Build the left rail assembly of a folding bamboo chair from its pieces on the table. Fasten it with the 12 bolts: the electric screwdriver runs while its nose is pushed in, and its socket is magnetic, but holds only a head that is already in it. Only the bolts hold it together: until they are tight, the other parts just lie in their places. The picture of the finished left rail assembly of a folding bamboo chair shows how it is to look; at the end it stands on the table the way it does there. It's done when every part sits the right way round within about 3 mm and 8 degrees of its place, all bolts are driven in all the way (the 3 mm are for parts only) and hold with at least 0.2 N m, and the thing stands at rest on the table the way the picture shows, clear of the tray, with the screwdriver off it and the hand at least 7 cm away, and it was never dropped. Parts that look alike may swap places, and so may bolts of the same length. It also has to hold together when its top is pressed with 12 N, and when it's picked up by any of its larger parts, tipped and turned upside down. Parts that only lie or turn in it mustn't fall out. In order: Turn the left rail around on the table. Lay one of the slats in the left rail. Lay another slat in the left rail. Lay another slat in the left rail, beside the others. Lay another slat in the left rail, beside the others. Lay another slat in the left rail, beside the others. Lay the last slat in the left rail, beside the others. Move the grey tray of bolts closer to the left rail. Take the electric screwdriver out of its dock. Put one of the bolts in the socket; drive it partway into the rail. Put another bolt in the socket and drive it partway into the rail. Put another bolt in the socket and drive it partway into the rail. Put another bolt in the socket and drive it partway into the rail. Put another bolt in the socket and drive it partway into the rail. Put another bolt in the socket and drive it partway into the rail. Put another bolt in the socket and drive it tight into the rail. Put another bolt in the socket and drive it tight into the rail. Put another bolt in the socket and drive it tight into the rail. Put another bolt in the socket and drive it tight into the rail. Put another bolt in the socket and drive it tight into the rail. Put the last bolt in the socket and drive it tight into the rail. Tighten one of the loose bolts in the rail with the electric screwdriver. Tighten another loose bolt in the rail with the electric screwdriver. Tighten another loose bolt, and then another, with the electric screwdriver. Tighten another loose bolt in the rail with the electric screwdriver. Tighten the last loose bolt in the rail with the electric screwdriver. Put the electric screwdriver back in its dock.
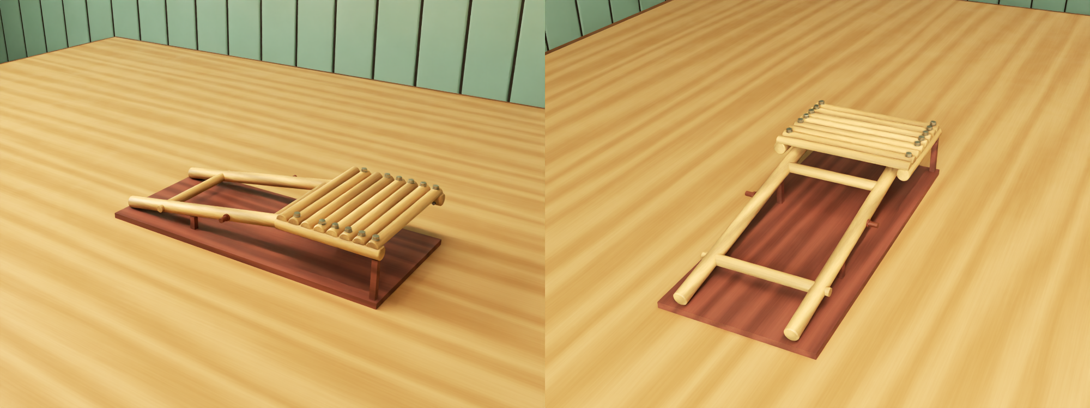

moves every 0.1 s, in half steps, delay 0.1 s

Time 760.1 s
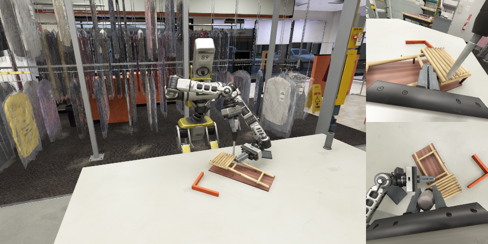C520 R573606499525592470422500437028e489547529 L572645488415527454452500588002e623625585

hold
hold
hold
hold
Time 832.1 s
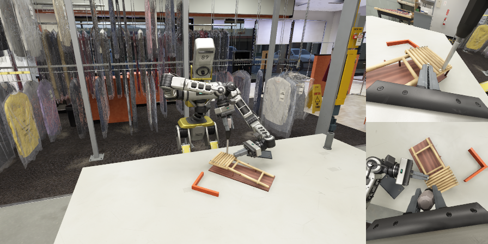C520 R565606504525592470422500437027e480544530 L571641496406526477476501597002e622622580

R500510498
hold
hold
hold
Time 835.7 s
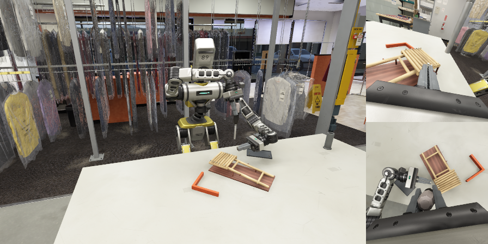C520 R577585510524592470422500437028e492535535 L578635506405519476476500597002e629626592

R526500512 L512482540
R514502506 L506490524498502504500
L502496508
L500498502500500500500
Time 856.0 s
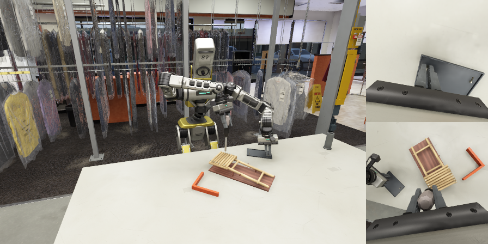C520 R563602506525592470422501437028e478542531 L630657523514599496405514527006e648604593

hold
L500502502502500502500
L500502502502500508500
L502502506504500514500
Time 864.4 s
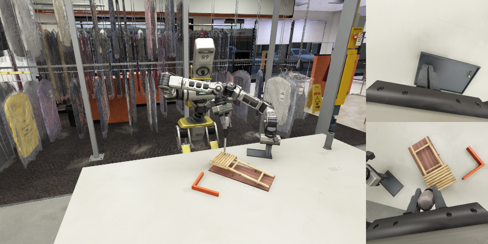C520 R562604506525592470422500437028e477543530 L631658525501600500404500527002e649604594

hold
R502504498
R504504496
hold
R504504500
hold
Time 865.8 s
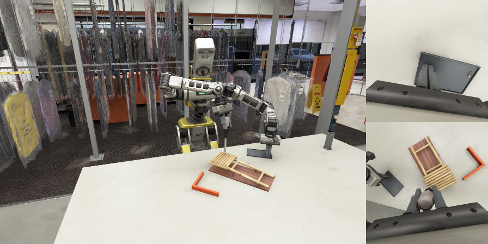C520 R562604506525592470422501437028e477543530 L631658525501600500404500527002e649604594

R502502496
R504502498
R502502500
hold
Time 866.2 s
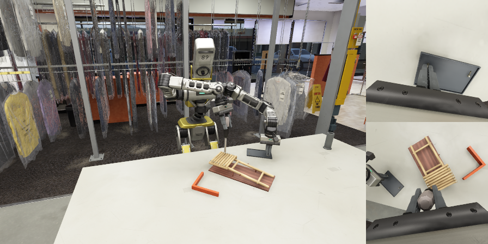C520 R562604506525592471422501437028e478543530 L631658525501600500404500527002e649604594

R500502500
hold
hold
hold
hold
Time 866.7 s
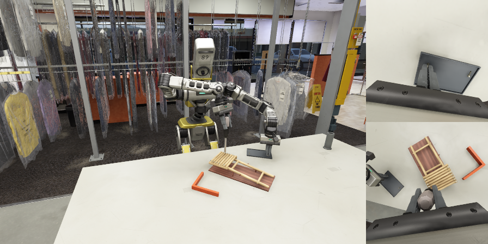C520 R562604506525592470422501437028e478543530 L631658525501600500404500527002e649604594

hold
hold
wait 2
L500500500500502502500
R500504500 L500492500498504504500
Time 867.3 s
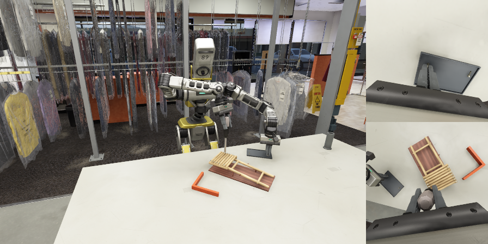C520 R562604506525592470422501437028e478543530 L631658525501600500404500527002e649604594

R500506500e502496502 L494476496496510512500
R500508500 L482464490492518520500
L464462478488524528500
R500508500 L440468466484532538500
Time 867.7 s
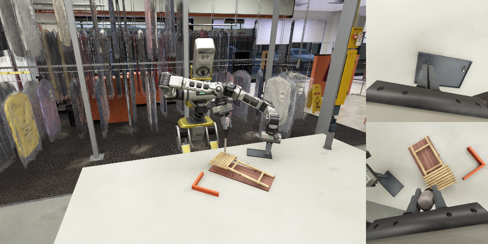C520 R562605506525592470422501437028e478543531 L628652524489599496408491538002e650602595

L422474458480536544500
R500508500 L414476454474538546500
L410474452470538546500e470532478
R500508500 L410472452466536546500
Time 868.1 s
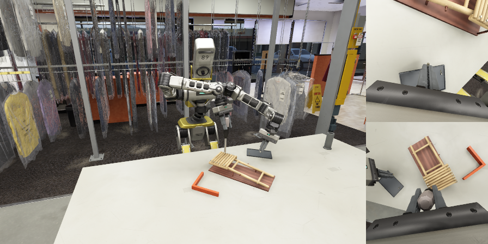C520 R562605506525592470422501437028e478543531 L613647515459591489425474561002e647605592

L412472454462532546500
R500508500 L416470454458530544500
L416474456456528542500
L412482460454524542500
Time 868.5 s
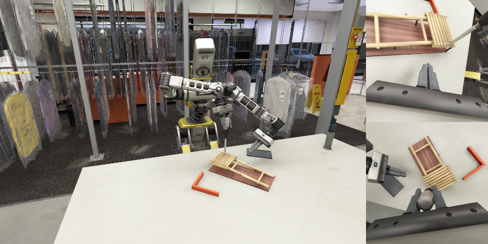C520 R562605506525592470422500437028e478543531 L593640505428566481454474585002e639612587

L416492466456520540500
L428502474462514532500
L446510484472508522500
R502508500 L468514492484504514500
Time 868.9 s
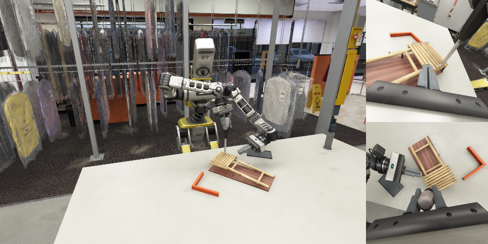C520 R562605506525592470422501437028e478543530 L575638497409535477474494596002e626620582

L484514496492502506500
L494512496
L500512498
L502510500
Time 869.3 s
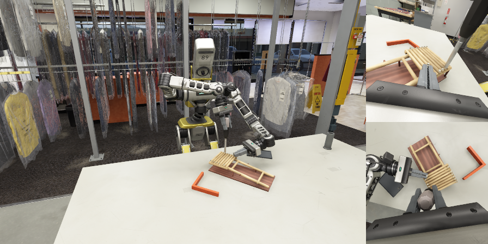C520 R562605506525592470422500437028e478543530 L570641496407527477476500597002e622623581

hold
hold
hold
hold
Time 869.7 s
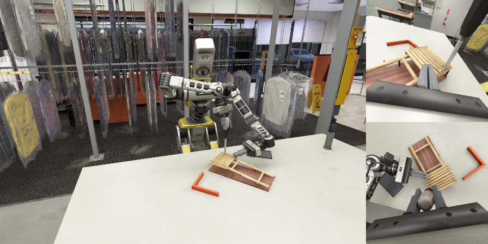C520 R562605506525592470422500437028e478543530 L570641496406526477476501597002e622623581

R500508500
hold
hold
hold
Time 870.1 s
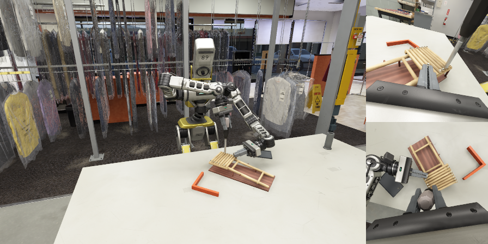C520 R562605506525592470422500437028e478543530 L570641496406526477476501597002e622623581

hold
hold
hold
hold
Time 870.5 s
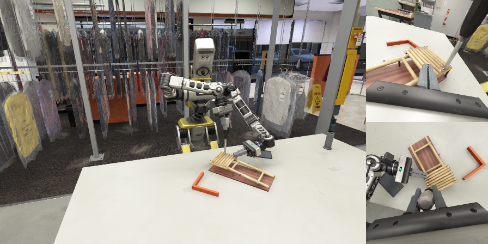C520 R562605506525592470422500437028e478543530 L570641496406526477476501597002e622623581

hold
hold
hold
hold
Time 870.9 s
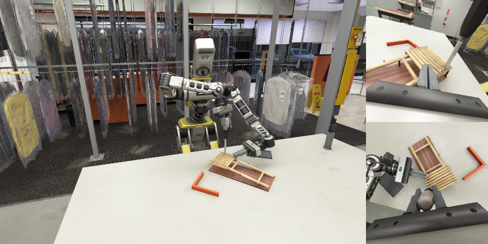C520 R562605506525592470422500437028e478543530 L570641496406526477476501597002e622623581

hold
R500508498
hold
hold
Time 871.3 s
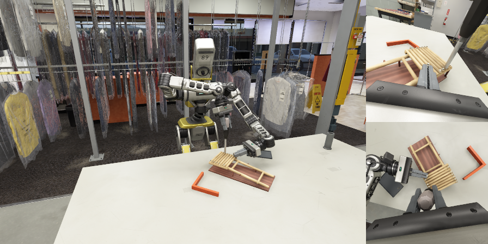C520 R562606506525592470422500437028e478543530 L570641496406526477476501597002e622623581

hold
R500508500
hold
R502508500
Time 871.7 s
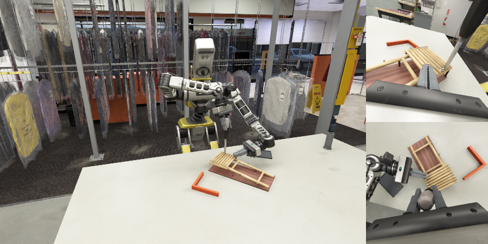C520 R562606506525592470422500437028e478543530 L570641496406526477476501597002e622623581

hold
hold
R500508500
R500510498
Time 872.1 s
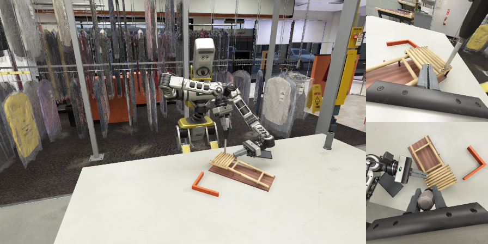C520 R562606506525592470423500436028e478543530 L570641496406526477476501597002e622623581

hold
hold
hold
hold
hold
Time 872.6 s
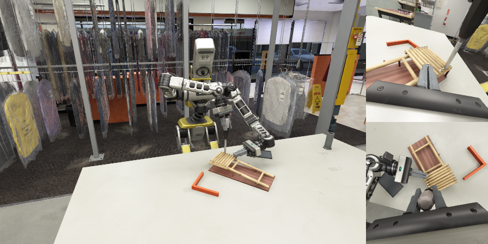C520 R562606506525592470422500437028e478543530 L570641496406526477476501597002e622623581

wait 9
R500506500
R500504500
R500500498
R500496498
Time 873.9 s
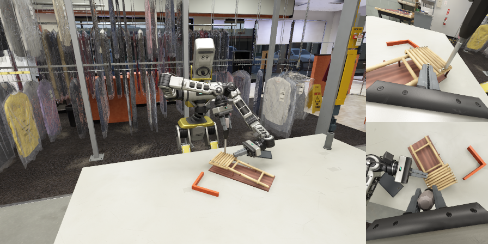C520 R562606506525592470422500437028e478543530 L570641496406526477476501597002e622623581

R500486500
R500472500
R504452500 L504506500
R510446502e506474510 L506498500
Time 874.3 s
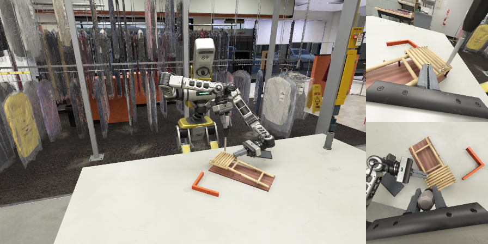C520 R562601506525592470422501437028e477542531 L570641496406526477476501597002e622623581

R522442506 L514490508502500500500
R538442512 L522480520500500504500
R554450520 L528478536498500508500
R564458524 L532476554496502512500
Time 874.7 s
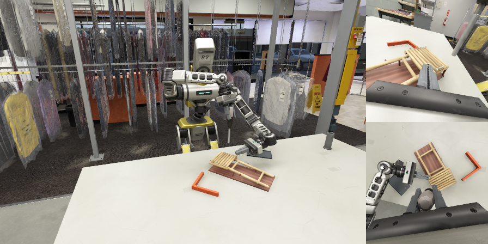C520 R570588509525592470422501437028e485536534 L575637500406524476476500597002e626624585

R562472522e558486516 L532476562496502514500
R552486518 L530478564498500514500
R538496512 L522482552498500510500e516518552
R524500510 L512484536498502506500
